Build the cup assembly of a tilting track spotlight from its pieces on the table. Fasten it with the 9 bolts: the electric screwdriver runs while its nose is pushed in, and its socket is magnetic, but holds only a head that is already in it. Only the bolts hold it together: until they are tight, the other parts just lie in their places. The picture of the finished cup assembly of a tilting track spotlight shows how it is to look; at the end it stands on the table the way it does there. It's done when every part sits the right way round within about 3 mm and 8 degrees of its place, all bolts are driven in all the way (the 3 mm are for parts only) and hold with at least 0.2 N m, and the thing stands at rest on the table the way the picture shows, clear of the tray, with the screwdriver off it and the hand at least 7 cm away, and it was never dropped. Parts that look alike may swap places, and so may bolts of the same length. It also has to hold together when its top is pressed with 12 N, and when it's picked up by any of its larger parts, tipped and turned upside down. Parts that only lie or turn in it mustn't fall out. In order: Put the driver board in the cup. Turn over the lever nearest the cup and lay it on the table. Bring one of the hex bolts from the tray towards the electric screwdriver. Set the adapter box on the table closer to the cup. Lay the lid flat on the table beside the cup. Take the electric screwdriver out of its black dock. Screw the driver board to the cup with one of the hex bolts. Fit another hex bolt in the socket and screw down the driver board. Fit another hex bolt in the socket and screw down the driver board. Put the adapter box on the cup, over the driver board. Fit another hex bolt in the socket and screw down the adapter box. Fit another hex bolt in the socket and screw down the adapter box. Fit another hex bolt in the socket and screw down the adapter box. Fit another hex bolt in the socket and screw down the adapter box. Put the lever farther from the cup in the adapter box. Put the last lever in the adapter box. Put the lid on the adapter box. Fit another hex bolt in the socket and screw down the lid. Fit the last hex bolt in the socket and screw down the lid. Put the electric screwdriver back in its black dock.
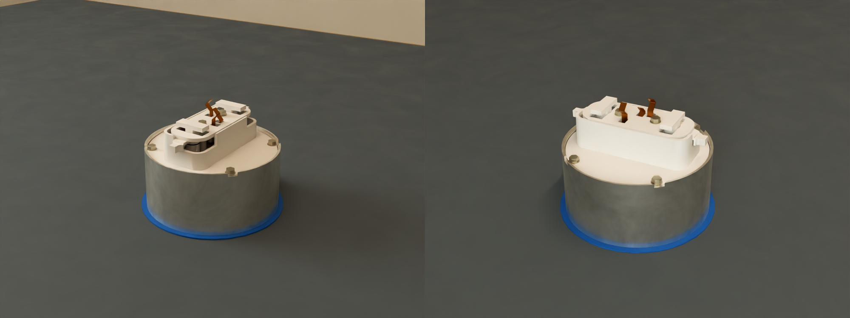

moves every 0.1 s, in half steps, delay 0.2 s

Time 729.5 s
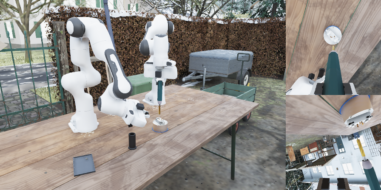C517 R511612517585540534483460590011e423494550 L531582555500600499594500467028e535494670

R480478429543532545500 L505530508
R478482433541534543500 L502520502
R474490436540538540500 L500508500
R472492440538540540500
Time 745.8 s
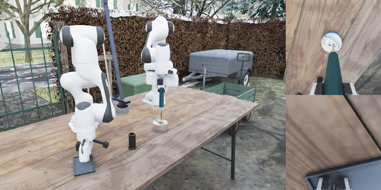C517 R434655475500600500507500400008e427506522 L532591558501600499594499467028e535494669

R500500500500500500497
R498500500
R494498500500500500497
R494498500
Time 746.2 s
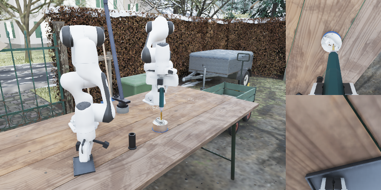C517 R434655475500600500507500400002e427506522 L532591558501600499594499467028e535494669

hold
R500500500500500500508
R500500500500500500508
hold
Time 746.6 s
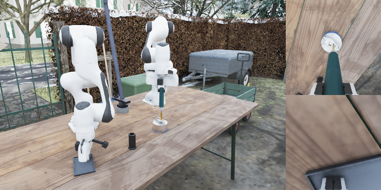C517 R433655474500600500507500400002e426506522 L532591558500600499594499467028e535494669

R498496500
hold
hold
hold
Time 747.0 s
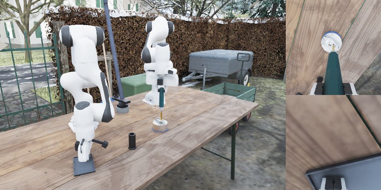C517 R433654474500600500507500400002e426505522 L532591558500600499594499467028e535494669

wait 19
R500498500500500500490
R502492500 L500504500
R502484502 L500508500
R510468503500494498500 L502510500
R518454505502486496500 L502510500
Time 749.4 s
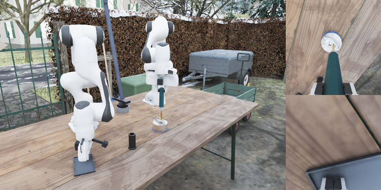C517 R433653474500600500507500400002e426504524 L532591558500600499594499467028e535494668

R534440506503474490500
R545434513503464486500 L500508502
R559428516503452480500
R567428518501442476500
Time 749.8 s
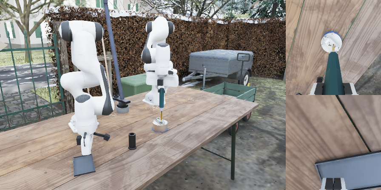C517 R438643476505600501521500402002e420497536 L532592558500600499594500467028e536494668

R569432522500438474500
R569438526498438472500
R567446526496438472500
R567450524492440469500
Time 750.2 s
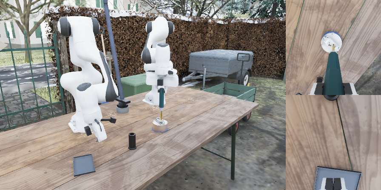C517 R452628481521598507560493420002e414493551 L532592558500600499594499467028e535494668

R569456526490440469500
R569460526488440467500
R566464530486442467500
R564466532482444465500 L500508500
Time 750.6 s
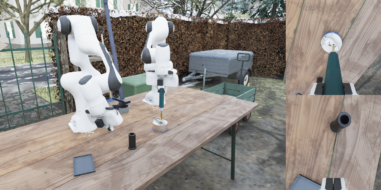C517 R467618486537592513585472456002e411492557 L532592558500600499594499467028e535494668

R562468536478446465500
R558472538478448465500
R556478539476448464500 L500508502
R554486541472450462500
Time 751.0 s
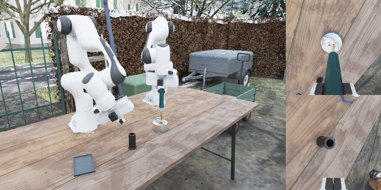C517 R480611494553582520584446499002e409491560 L532592558500600499594499467028e536494668

R550492541470454462500
R548498541468456462500 L502508500
R547504543466456460500
R549508547464458460500
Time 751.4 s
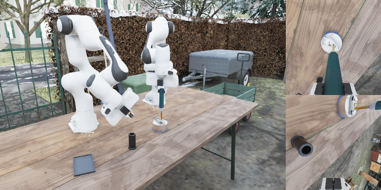C517 R492607503566570525559430540002e410491559 L532592558500600499594499467028e536494668

R549508549462462460500
R547510551462464460500
R543514551461466458500 L500508500
R541518551459468455500
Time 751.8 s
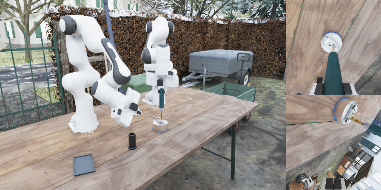C517 R502609513577556530520434573002e415492557 L532592558500600499594500467028e536494668

R537524550459472455500 L500508500
R535526550457474457500 L500508498
R531530550458478459500
R529532548460480460500
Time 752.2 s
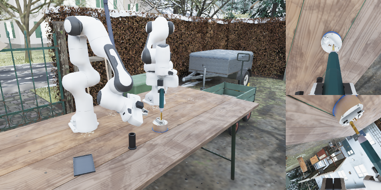C517 R511613524585540533483461590002e424494552 L532593558500600499594500467028e536494668

R522530541468484466500
R516524535476490474500
R509514521485494485500
hold
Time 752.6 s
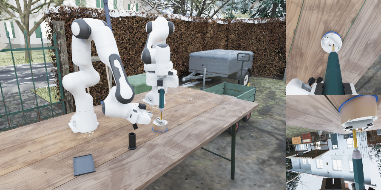C517 R517619533590526536464494593002e434498546 L532593557500600500594500467028e536494667

L500504500
L500500500
L500500500
L500500502
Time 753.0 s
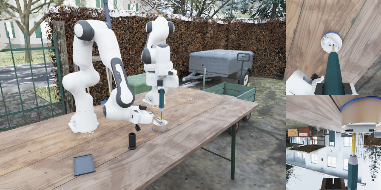C517 R517620535590523537462500593002e435498545 L532592557500600500594500467028e536494668

hold
hold
L500504500
L500506500
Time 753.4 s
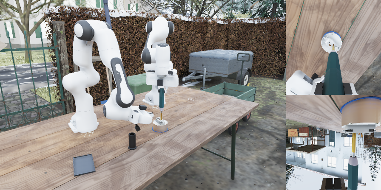C517 R517620535590523537462500593002e435498545 L532592558500600499594499467028e535494668

L500510500
L500510500
hold
L500508500
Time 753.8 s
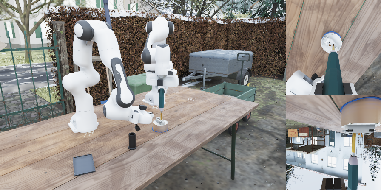C517 R517620535590523537462500593002e435498545 L532593558500600499594499467028e536494668

hold
hold
hold
hold
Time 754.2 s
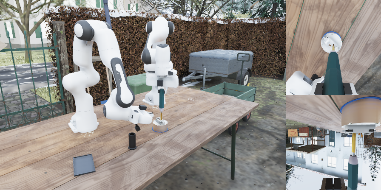C517 R517620535590523537462500593002e435498545 L532593558500600499594499467028e536494668

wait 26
L500506500500498500500
L500506502500494500500
L500504502
L498498500
L500496500
L502494500
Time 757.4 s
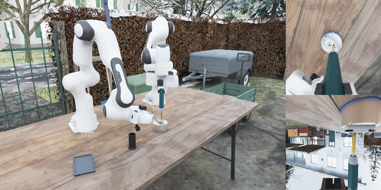C517 R517620535590523537462500593002e435498545 L532592558500600499595499469028e536494668

L502490500
L500486500500498500500
L500484500
hold
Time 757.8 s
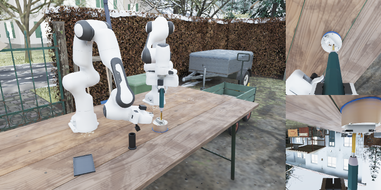C517 R517620535590523537462500593002e435498545 L532591558500600499595500470028e535494669

hold
hold
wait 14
L500492500
L500484500
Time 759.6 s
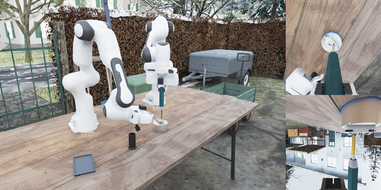C517 R517620535590523537462500593002e435498545 L532590558500600499595499470028e535494669

L496468496500506500500
L493454492500512500500
L485438485500520500500
L479426477500528500500
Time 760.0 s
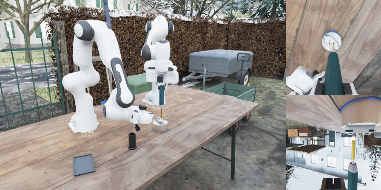C517 R517620535590523537462500593002e435498545 L532584557500600499594499466028e535493671

L472422468500534500500
L467428458500536500500
L459444449500532500500
L455460443498524500500
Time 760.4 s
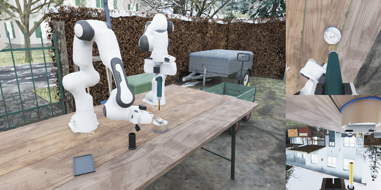C517 R517620535590523537462500593002e435498545 L526568550500600499583500444028e535494668

L457480443498514500500
L461498448
L470508460
L480506473
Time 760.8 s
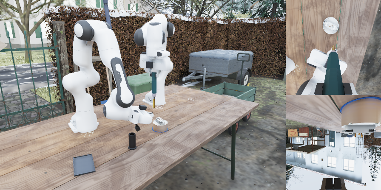C517 R517620535590523537462500593002e435498545 L517564539500600499576499435028e535498657

L489500483
L494500494
hold
hold
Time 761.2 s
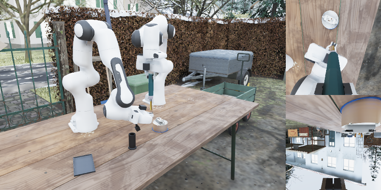C517 R517620535590523537462500593002e435498545 L514565535500600499576499435028e535500653

hold
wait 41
L502498500500502500500
L504500500500506500500
L508502502500510500500
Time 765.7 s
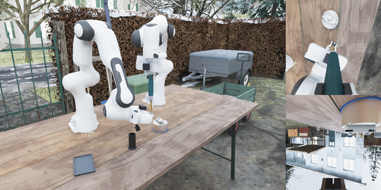C517 R517620535590523537462500593002e435498545 L514565535500600499575499434028e535500653

L512506505500512500500
L514508505500514500500
L510508505500510500500
L504506502500504500500
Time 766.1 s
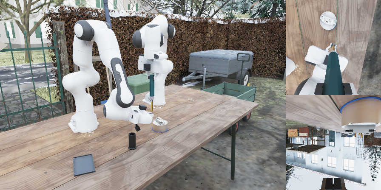C517 R517620535590523537462500593002e435498545 L517566535500600498569499428028e536500654

L502504500500502500500
L502504500
L502504500
L500502498
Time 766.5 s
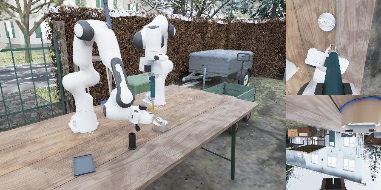C517 R517620535590523537462500593002e435498545 L517568536500600499567499426028e536499654

L500504498
hold
L500500500
R500498500
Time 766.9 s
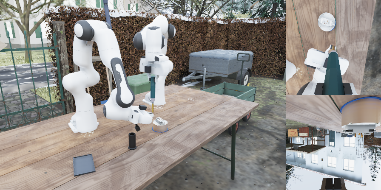C517 R517620535590523537462500593002e435498545 L517569536500600499567499426028e536500654

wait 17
R500500500500500500514
R500500500500500500508
hold
hold
hold
hold
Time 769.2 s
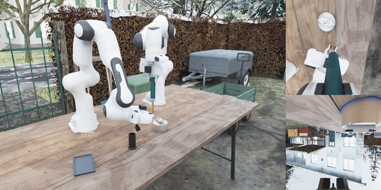C517 R517620535590523537462500593009e435498545 L517569535500600499567499426028e536500654

L500496500
R494498500 L502494504
R488496495 L503494510
R479488485500500504500 L511498523
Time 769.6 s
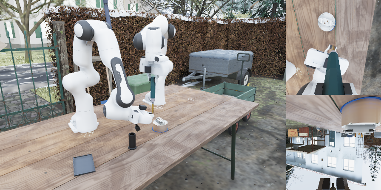C517 R517620535590523537462500593009e435498546 L518568536500600499567499426028e536499654

R470480472500500508500 L516506535
R465466456499502512500 L523518551
R461458444499502518500 L530532568
R462448430498504526500 L535540576
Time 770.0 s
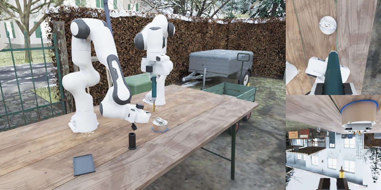C517 R511616529589528536463498593009e427495548 L521570543500600498567499426028e535496661

R465446420498504530500 L535542576502500500500
R465446416498504532500 L532544566
R461452415496506536500 L525544550
R455456415496506536500 L512540533
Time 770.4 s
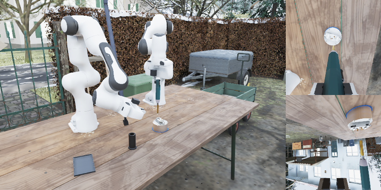C517 R503605513582546534466491594009e413492556 L528580559499600498567499426028e533493674

R449462417496508538500 L505534518
R445472416494510540500 L504526508
R443478416492510540500 L502518502
R435488416494510540500 L500508498
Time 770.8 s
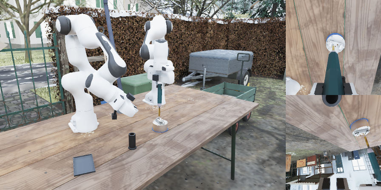C517 R492597496568567528475485596009e406491561 L530588564500600499567500426028e533493675

R429496419494510540500
R425506423492512540500 L500498500
R422512427490512539500
R418524433492512540500
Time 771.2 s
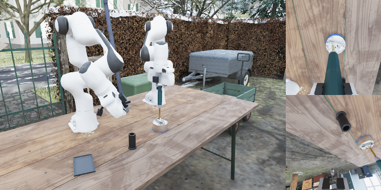C517 R477595478548585520487485598009e407491560 L530589564500600499567500426028e533493675

R416536439492512538500
R415546443490512535500
R415552447488512535500
R421556453488512533500
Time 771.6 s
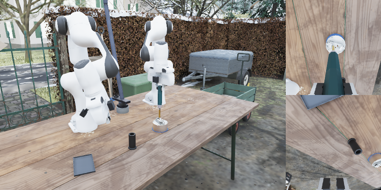C517 R460602465525596511499489599009e410492554 L530589564500600499567500426028e533493675

R430556462490510529500
R441550474493508524500
R453540483493506518500
R473524490495504510500
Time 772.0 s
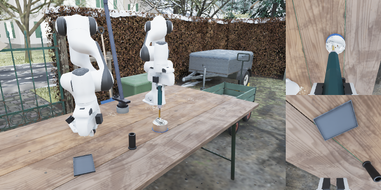C517 R444613456505600503509497600009e413493546 L530589564500600499567500426028e533493675

R488510497
hold
R500500500500500502500
hold
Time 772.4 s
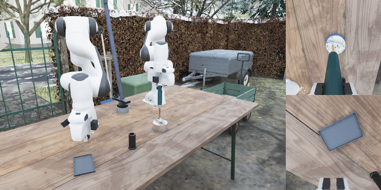C517 R441616455501600501511499599009e413494544 L530589564500600499567500426028e533493675

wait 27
L500500500
hold
L500502502
hold
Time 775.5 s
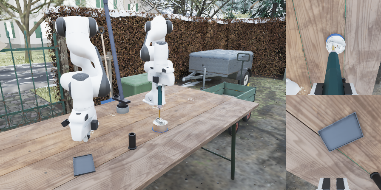C517 R441616455500600501511499599009e413494544 L530590564500600499567500426028e533493674

L500500500
L498502498
L498502498
L500504498
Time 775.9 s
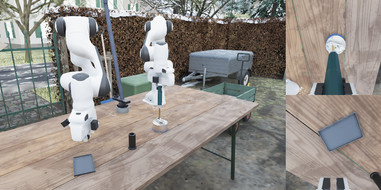C517 R441616455500600501511499599009e413494544 L530590564500600499567500426028e533493674

hold
hold
hold
hold
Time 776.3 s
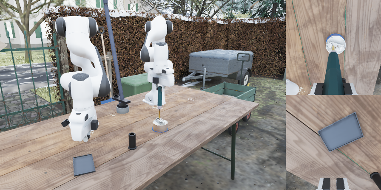C517 R441616455500600501511499599009e413494544 L530591563499600499567500426028e534493674

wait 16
L498500500
L498502500
hold
L500504500
L500506500
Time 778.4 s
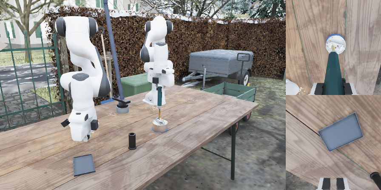C517 R441616455500600501511499599009e413494544 L530591563500600499567500426028e534493673

L500508502
L502510502
L502510500
hold
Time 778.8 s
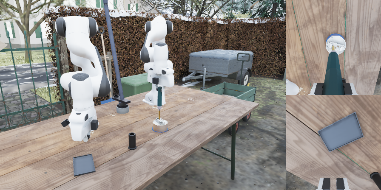C517 R441616455500600501511499599009e413494544 L530591563500600499567500426028e534493673

hold
L500508500
hold
hold
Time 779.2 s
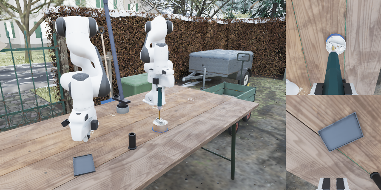C517 R441616455500600501511499599009e413494544 L530592563499600500567500426028e534493673

L500508502
hold
hold
hold
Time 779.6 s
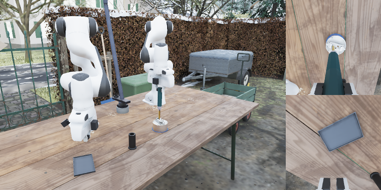C517 R441616455500600501511499599009e413494544 L530592563499600500567500426028e534493673

hold
L500510502
hold
hold
